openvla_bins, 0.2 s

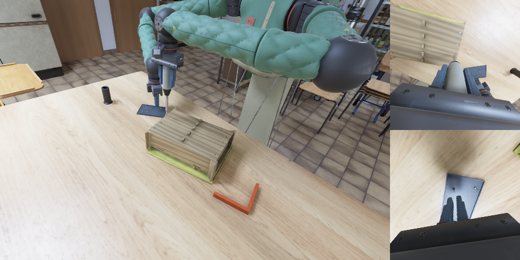R -208 -146 1069, -7 77 63, 33 62 -72, 9. L -109 -186 768, -11 78 62, -88 -37 31, 37. Base. Camera 621, 9 -77 -63

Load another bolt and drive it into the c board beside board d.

126 134 132 129 127 129 22 128 131 131 128 128 128 62 128 128 128
